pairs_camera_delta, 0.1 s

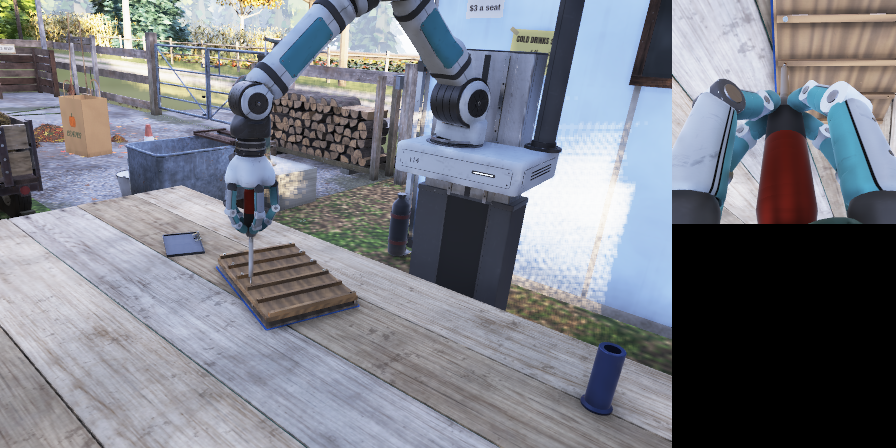R -178 2 1008, -6 94 33, 91 18 -36, 20, tips 0 -19 145, 18 -6 145, 11 14 145, -10 14 145, -17 -6 146. Base. Camera 1293, 5 -94 -34

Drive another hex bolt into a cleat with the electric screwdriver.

position x=+1 y=+5 z=+3 grip=-15 thumb thumb_x=+1 thumb_y=+19 thumb_z=-12 index index_x=-28 index_y=+12 index_z=-22 middle middle_x=-13 middle_y=-21 middle_z=-16 ring ring_x=+18 ring_y=-23 ring_z=-22 little little_x=+26 little_y=+8 little_z=-18 | base forward=+0 left=+0 turn_left=+0.0
